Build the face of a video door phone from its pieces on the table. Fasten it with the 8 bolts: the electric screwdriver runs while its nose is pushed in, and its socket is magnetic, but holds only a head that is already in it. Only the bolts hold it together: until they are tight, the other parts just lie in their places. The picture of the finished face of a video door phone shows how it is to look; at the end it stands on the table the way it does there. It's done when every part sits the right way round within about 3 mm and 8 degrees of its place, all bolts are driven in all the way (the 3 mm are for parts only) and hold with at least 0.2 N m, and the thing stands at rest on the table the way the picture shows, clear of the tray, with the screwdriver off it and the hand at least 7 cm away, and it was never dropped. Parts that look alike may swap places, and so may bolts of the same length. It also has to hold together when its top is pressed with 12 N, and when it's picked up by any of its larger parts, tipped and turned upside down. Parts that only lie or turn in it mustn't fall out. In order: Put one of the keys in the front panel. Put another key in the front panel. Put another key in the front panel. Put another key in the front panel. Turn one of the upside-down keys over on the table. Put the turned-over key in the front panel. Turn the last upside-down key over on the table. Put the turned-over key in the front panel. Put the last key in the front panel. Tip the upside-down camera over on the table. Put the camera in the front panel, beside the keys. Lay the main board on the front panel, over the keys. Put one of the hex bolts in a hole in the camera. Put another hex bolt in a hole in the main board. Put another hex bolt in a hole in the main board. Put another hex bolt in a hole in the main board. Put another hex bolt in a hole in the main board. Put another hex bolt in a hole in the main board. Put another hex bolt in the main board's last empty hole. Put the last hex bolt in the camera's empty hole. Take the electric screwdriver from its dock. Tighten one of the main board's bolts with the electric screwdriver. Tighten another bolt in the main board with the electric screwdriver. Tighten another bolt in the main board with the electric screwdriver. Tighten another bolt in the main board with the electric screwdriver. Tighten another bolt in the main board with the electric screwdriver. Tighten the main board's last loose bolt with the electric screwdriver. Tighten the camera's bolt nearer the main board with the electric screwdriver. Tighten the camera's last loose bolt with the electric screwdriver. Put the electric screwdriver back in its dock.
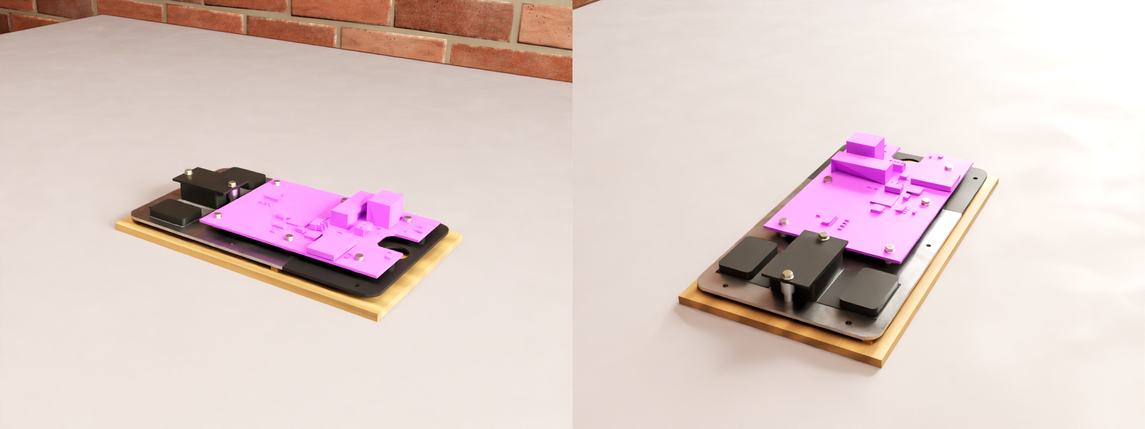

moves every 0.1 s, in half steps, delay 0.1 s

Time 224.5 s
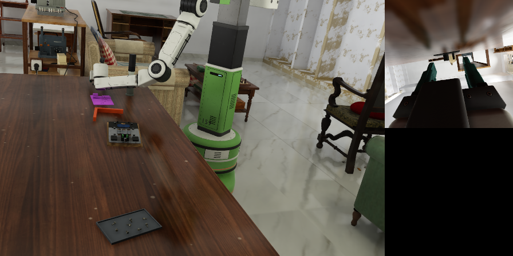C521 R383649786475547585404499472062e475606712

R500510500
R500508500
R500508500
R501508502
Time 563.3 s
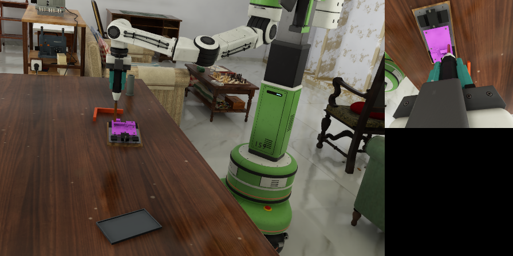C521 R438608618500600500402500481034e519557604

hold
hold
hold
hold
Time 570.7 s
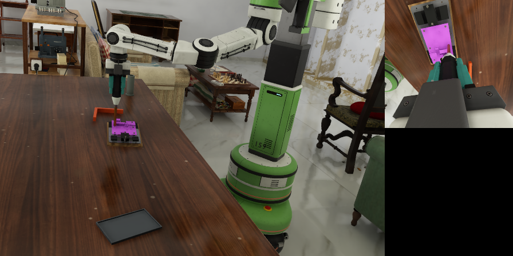C521 R438614620500600501402500481034e519559606

R499506498
hold
R499506498
hold
R499506498496500502500
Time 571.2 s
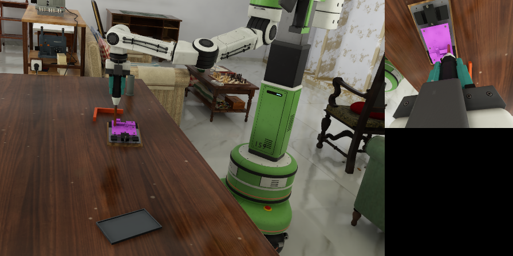C521 R438614620500600501402501481034e519559606

hold
R498506496
R498508496
hold
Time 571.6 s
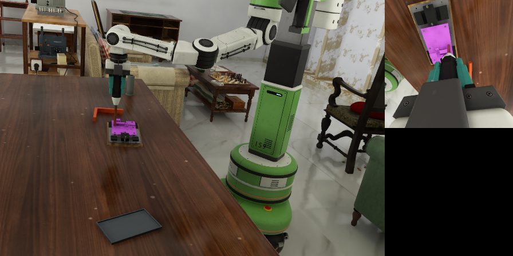C521 R438614620500600501402501481034e519559606

R500508496
hold
hold
R501506497
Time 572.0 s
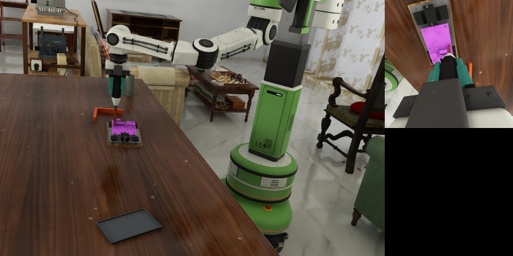C521 R438614620500600501402500481034e519559606

hold
hold
R502508499
hold
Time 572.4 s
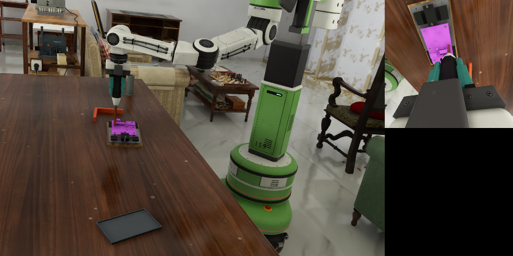C521 R438614620500600501402500481034e519560605

R500506500
R499506498
hold
R498506496
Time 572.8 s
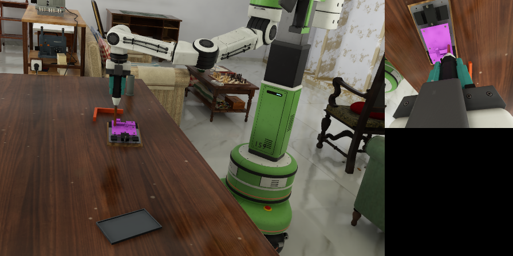C521 R438614620500600500402500481034e519560605

hold
hold
hold
R498508496
hold
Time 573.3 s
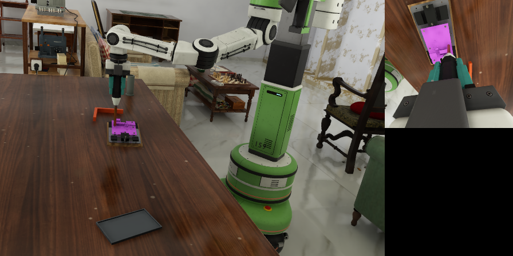C521 R438614620500600501402500481034e519559606

hold
R501508497
hold
hold
